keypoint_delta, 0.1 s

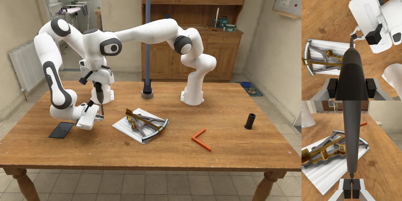R -282 698 920, 98 18 0, -1 0 -100, 2. L -271 486 921, 0 100 -1, -85 1 52, 37. Camera 822, 1 53 85, 100 -1 0

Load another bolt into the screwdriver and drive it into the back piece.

R500499500500500495500500504 L501504500508500495491501505
